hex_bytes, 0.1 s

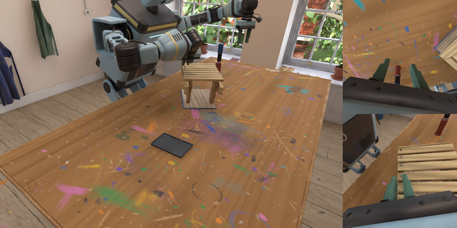R 83 347 1146, -8 71 70, 99 -5 17, 15. L 453 282 1411, 0 100 -1, -91 0 -42, 52. Base. Camera 563, 1 50 86, 100 -2 0

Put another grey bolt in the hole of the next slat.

74C7BE7457D276B7BBB9D800800800800800800870800800800
